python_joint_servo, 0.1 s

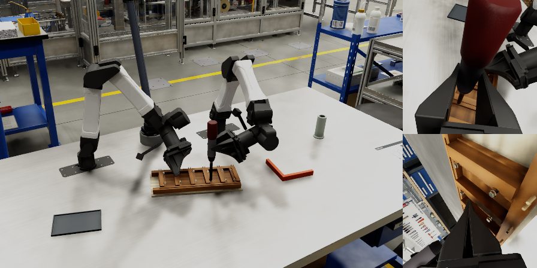R joints 65 9 133 3 136 -35, 326 -61 44, 82 6 -57, -57 12 -81, 0. L joints 13 27 93 54 22 95, 404 39 170, -18 -91 -37, -98 20 -1, 29. Camera 1417 -640 873, -75 47 -48, 52 85 2
right.servo_j([1.133, 0.161, 2.325, 0.048, 2.370, -0.615])
right.gripper.move(0.000)
left.servo_j([0.232, 0.479, 1.628, 0.946, 0.378, 1.653])
left.gripper.move(0.029)

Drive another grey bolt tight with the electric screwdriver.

left.gripper.move(0.019)
